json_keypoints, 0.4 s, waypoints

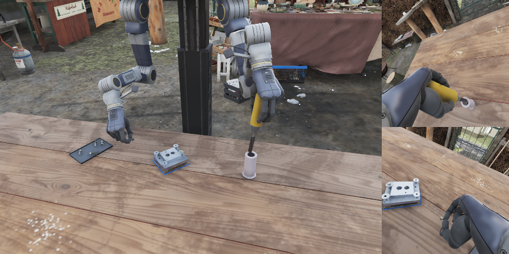R 451 -122 55, -8 33 -94, 98 17 -2, 0, tips 18 40 106, 19 55 107, 6 45 63, -10 43 56, -22 42 51. L 484 355 247, -1 -11 -99, -83 -55 7, 28, tips 16 -24 124, 22 -67 124, 6 -67 123, -10 -43 57, -21 -42 51. Base. Camera 1216 359 662, -81 -24 -54, -26 96 -4
{"right": {"points": [460.2, -161.4, 168.3, 441.3, -123.5, 55.6, 461.0, -120.0, 55.2], "thumb": [17.7, 39.7, 105.7], "index": [18.9, 54.7, 106.8], "middle": [6.4, 45.0, 62.6], "ring": [-9.7, 42.6, 55.9], "little": [-21.6, 41.9, 50.8]}, "left": {"points": [485.4, 367.2, 366.1, 463.7, 341.3, 248.4, 504.1, 367.8, 245.1], "thumb": [16.4, -23.8, 124.1], "index": [22.3, -67.4, 124.3], "middle": [5.9, -67.0, 123.1], "ring": [-9.9, -42.5, 56.6], "little": [-21.5, -41.7, 51.2]}, "base": [0.0, 0.0, 0.000]}

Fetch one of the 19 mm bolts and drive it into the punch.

{"right": {"points": [472.0, -123.1, 177.3, 446.4, -77.3, 69.0, 465.7, -72.1, 68.5], "thumb": [17.7, 43.0, 104.7], "index": [19.8, 49.7, 103.0], "ring": [-9.8, 42.7, 55.7], "little": [-21.2, 41.5, 50.8]}, "left": {"points": [455.1, 367.6, 354.5, 445.3, 312.0, 247.3, 467.4, 335.6, 238.3], "thumb": [17.9, -52.1, 114.2], "index": [21.5, -59.1, 122.1], "middle": [6.1, -59.4, 119.9], "ring": [-9.9, -42.4, 56.2], "little": [-20.9, -41.0, 51.8]}, "base": [-0.1, 0.0, 0.000]}
